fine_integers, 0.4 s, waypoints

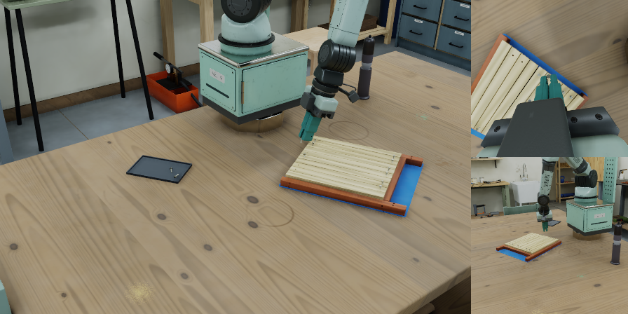R 290 -43 82, -11 -27 -96, -97 23 5, 6. Camera 1258 -959 778, -71 50 -50, 58 82 0
28990,-4261,8157,17870,-22494,2059,586

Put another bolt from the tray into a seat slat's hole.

30045,-2488,6515,17324,-22678,3164,0
